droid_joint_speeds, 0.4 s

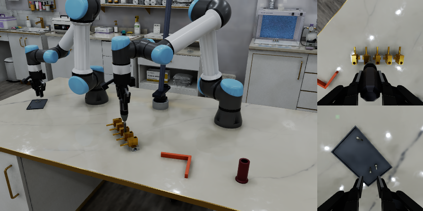R joints -87 -6 142 136 90 -76, 213 -740 62, 1 1 -100, -19 -98 -1, 32. L joints 34 13 98 111 90 -9, 452 -8 195, -1 0 -100, -68 -73 1, 34. Camera 1453 545 674, -86 -33 -39, -36 93 1

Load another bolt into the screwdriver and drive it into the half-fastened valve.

[0.00, 0.02, 0.01, 0.02, 0.00, 0.00, 0.63, 0.00, 0.00, 0.00, 0.00, 0.00, 0.00, 1.00]
